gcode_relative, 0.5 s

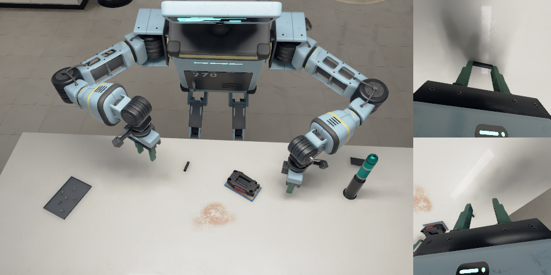R 457 -231 151, 0 0 -100, -53 -85 0, 46. L 474 279 19, 0 0 -100, 97 -23 0, 42. Base. Camera 1127 16 1073, -63 -4 -78, -6 100 0

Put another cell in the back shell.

T2 G91 G1 X-0.2 Y-0.9 Z14.2 A0.0 B0.1 C0.5 S31.8
